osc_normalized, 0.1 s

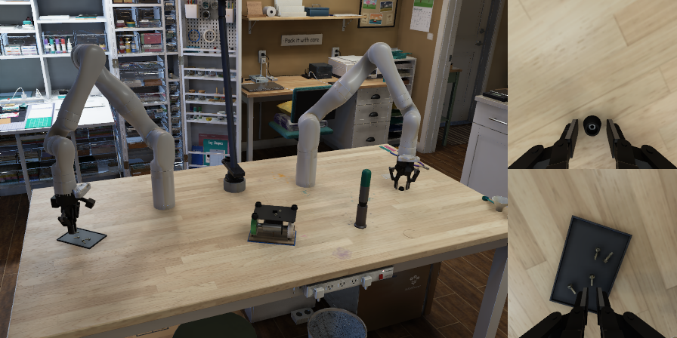R 219 -689 53, 0 0 -100, 91 -41 0, 11. L 262 718 27, 1 0 -100, -48 -88 0, 40. Camera 1773 -578 891, -86 33 -39, 35 94 1

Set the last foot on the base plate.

[0.000, 0.000, 0.000, 0.000, 0.000, 0.000, 0.74, 0.000, 0.000, 0.000, 0.000, 0.000, 0.000, 1.00]
